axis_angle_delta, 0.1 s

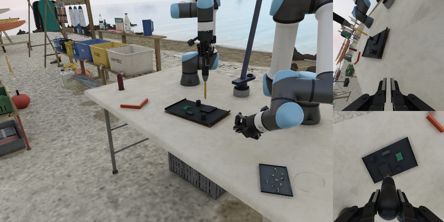R 347 14 292, 0 1 -100, -26 -97 -1, 36. L 507 361 89, -21 -80 -56, -34 60 -72, 8. Camera 1263 898 590, -54 -73 -41, -79 61 -6

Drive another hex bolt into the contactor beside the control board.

right position: -1.9 -3.6 -1.0; rotation: -0.98 0.21 -0.02 0.9; gripper: 2.1
left position: 0.9 2.6 -0.1; rotation: 0.34 -0.77 -0.54 15.7; gripper: 0.9
